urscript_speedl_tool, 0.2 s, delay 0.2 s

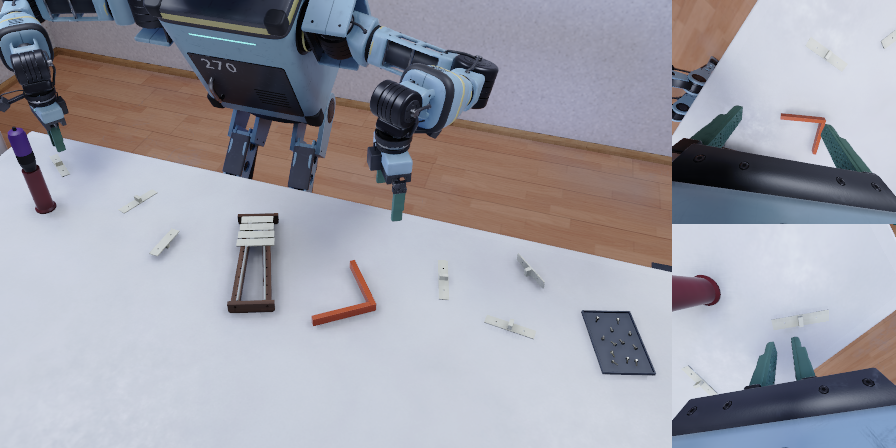R -689 881 1288, 0 100 0, -62 0 79, 22. L 105 782 963, 0 100 0, 19 1 -98, 110. Base. Camera 965, 0 67 75, 100 0 0

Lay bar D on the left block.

speedl(in_tool([0.008, 0.031, 0.088, 0.00, 0.00, 0.00]), a=5) # right
rq_move(205) # right
speedl(in_tool([0.000, 0.000, 0.000, 0.00, 0.00, 0.00]), a=5) # left
rq_move(0) # left
set_base([0.000, 0.000, 0.00])
